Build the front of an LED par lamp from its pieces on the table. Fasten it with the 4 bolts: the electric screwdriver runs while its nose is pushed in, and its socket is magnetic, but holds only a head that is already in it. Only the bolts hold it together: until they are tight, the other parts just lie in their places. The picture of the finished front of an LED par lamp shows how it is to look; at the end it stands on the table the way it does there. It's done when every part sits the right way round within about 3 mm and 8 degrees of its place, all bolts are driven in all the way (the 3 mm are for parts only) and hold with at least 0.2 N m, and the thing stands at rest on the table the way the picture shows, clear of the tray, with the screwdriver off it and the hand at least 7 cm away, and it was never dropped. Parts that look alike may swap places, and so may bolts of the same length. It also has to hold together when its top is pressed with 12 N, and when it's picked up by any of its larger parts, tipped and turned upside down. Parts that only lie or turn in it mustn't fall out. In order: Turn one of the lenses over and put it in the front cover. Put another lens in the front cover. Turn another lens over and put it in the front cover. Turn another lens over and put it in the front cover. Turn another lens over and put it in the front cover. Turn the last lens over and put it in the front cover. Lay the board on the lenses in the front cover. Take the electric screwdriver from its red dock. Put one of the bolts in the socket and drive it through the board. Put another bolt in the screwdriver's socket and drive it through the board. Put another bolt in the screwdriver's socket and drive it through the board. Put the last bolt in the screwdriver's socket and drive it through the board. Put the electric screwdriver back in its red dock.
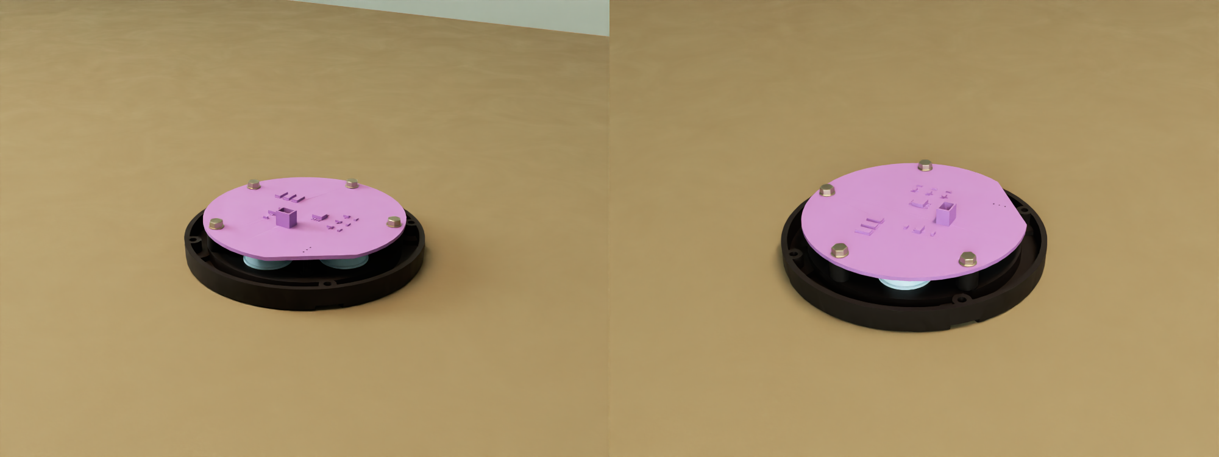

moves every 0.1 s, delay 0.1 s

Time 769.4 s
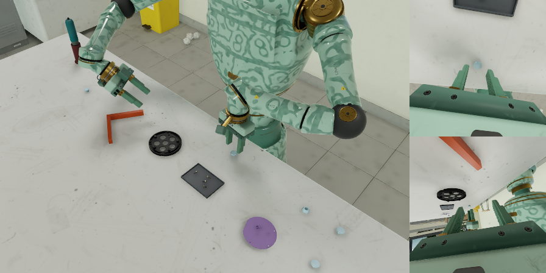C545 R448694492575564482523501597064e424646571 L525708449500600501435499576040e589648416

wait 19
L500501501
L500503501
L500506500500500500492
L500510499
L501513500
L501512500
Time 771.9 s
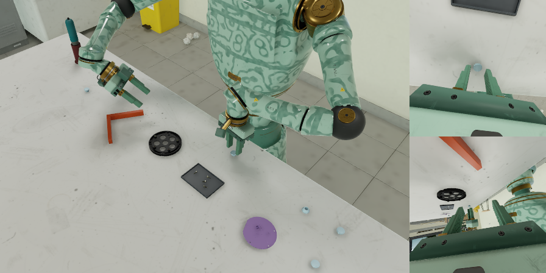C545 R448694492575564482523501597064e424646571 L525712449500600501435499576032e589650417

L500509500
L500505500
L500503501
hold
hold
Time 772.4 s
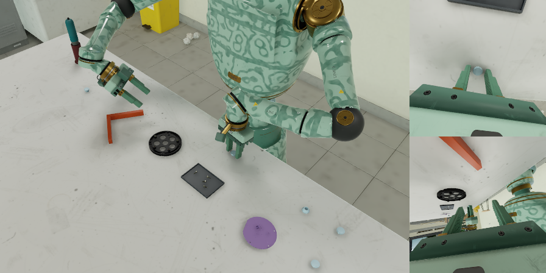C545 R448694492575564482523501597064e424646571 L525715449500600501435499576032e589651418

L500499500499500501481
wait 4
L501500500500500500490
hold
hold
hold
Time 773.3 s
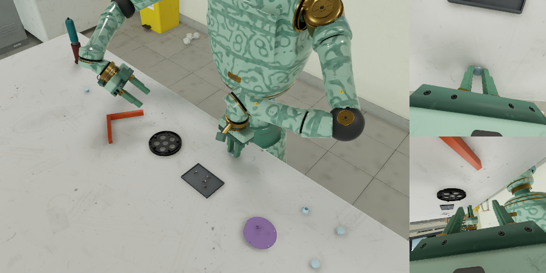C545 R448694492575564482523501597064e424646571 L525715449499600501435499576021e589651418

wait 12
R502499499499502499500 L500498500
R505498496498504497500 L500496500
R509496491496508494500 L500491501
R513494486493512491500 L500487501
R517493481490515486500 L499483501501500500500
R520491477488518482500 L497480501502500501500
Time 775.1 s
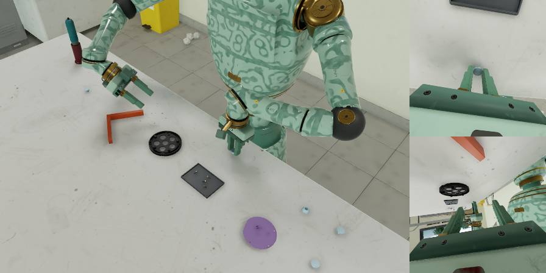C545 R453693488578553467537505593064e427651576 L525711449499600501435499576021e589649417

R522490475488518480500 L492481503505499505500
R522489475488517478500e524535509 L486483505509499509500
R521489476488515479500e532542504 L478486507514499514500
R520490478490512481500e535542500 L471488510518498518500
R518492482492508485500e532535495 L467489511521498521500
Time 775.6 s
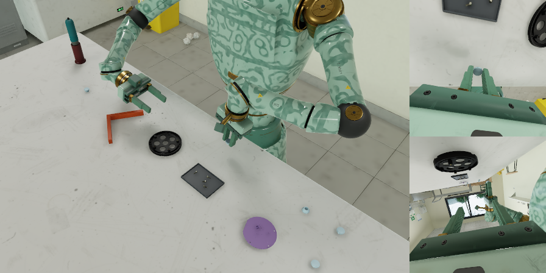C545 R464687474576515436564504577064e440669579 L517702452484597517436477573021e593648417

R515495485495505489500 L465488511522498523500
R510497489497503494500 L464487511522498524500
R507499493 L465486511522498523500
L466486510523498523500
L466486510523498523500
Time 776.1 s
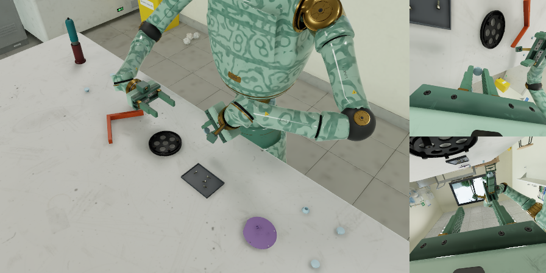C545 R470686468572500431569500572064e446675576 L499695458449570551453428551021e598657422

L466486509523498523500
L467485508523498522500e487537528
L469486508522498521500
R501499500 L471487509520498519500
L475489509516499515500
